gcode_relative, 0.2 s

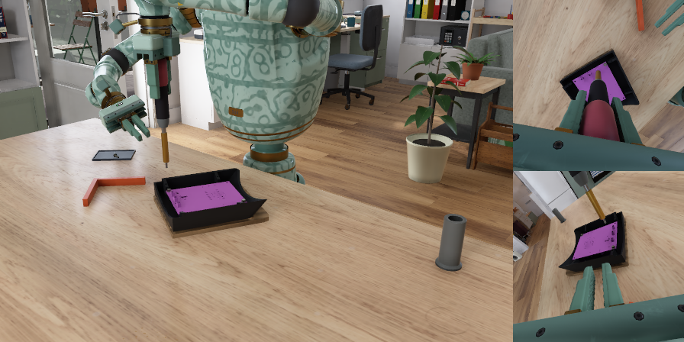R 488 -8 896, 10 92 -37, 94 -21 -28, 12. L 548 157 1040, 0 0 -100, -94 -34 0, 34. Base. Camera 1222 1035 1284, -69 -62 -37, -66 75 0

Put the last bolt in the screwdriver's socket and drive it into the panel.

T1 G91 G1 X-4.6 Y-13.3 Z-6.1 A-3.5 B8.8 C-3.8 S12.1
T2 G91 G1 X15.0 Y37.4 Z-15.9 A0.0 B0.0 C0.0 S24.0
